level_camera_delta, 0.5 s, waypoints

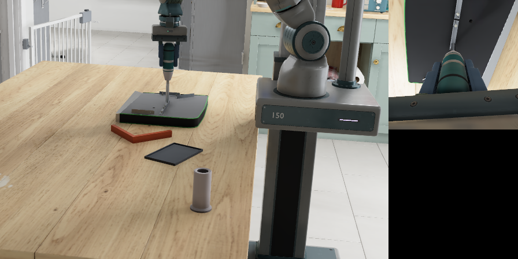R -66 413 2080, 0 100 0, -99 0 -13, 36. Base. Camera 581, 1 29 96, 100 -4 0

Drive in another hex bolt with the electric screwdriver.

R499499497500500500490 B500500500
